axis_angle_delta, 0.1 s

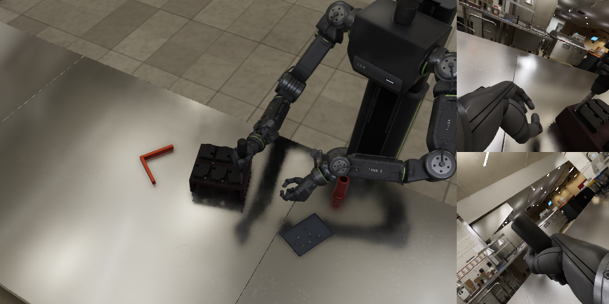R 726 -59 235, 64 77 2, 76 -63 13, 0, tips 29 54 85, 16 30 60, 4 28 59, -7 25 56, -18 24 54. L 624 16 104, 28 -80 -53, -89 -42 17, 3, tips 15 -28 91, 15 -51 92, 5 -37 62, -8 -34 55, -17 -32 50. Base. Camera 1361 515 1326, -45 -46 -76, -71 71 0

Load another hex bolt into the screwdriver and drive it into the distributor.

right position: 0.0 -0.2 -0.7; rotation: 0.86 -0.46 -0.22 1.0; thumb: -0.1 0.5 -0.3; index: 0.1 0.7 -1.3; middle: -0.1 0.9 -1.1; ring: -0.1 1.2 -1.4; little: 0.0 1.0 -1.7
left position: 0.1 0.0 -0.1; rotation: 0.39 0.92 -0.03 0.1; gripper: 0.3; thumb: 0.0 0.0 0.0; index: 0.0 0.0 0.0; middle: 0.0 0.0 0.0; little: 0.0 0.0 0.0
base: 0.0 0.0 0.0
